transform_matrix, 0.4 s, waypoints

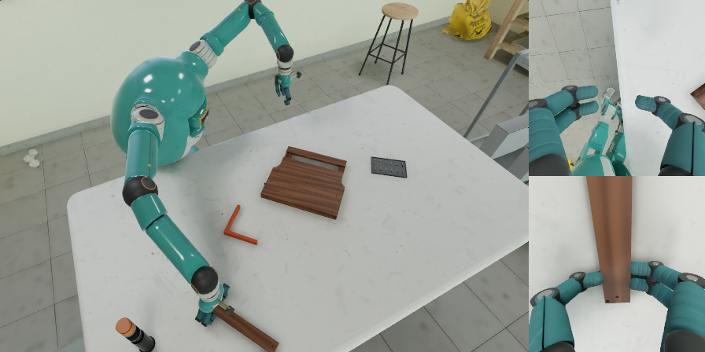R 481 -656 -1, 0 0 -100, -26 -97 0, 30, tips 0 -25 129, 12 22 130, -12 22 130. L 440 300 122, 1 0 -100, 57 -82 0, 46, tips 0 32 129, 12 -31 131, -12 -31 131. Base. Camera 743 -926 1065, -20 61 -77, 95 30 -1
right matrix: 0.967 -0.256 0.002 0.481 -0.256 -0.967 -0.001 -0.656 0.002 0.000 -1.000 -0.001; gripper: 0.030; thumb: 0.000 -0.025 0.129; index: 0.012 0.022 0.130; middle: -0.012 0.022 0.130
left matrix: 0.819 0.574 0.006 0.440 0.574 -0.819 -0.001 0.300 0.004 0.004 -1.000 0.122; gripper: 0.046; thumb: 0.000 0.032 0.129; index: 0.012 -0.031 0.131; middle: -0.012 -0.031 0.131
base: 0.000 0.000 0.000

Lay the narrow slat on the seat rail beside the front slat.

right matrix: 0.967 -0.256 0.003 0.482 -0.256 -0.967 0.000 -0.657 0.003 0.000 -1.000 0.014; gripper: 0.016; thumb: 0.000 -0.010 0.122; index: 0.012 0.010 0.125; middle: -0.012 0.010 0.126
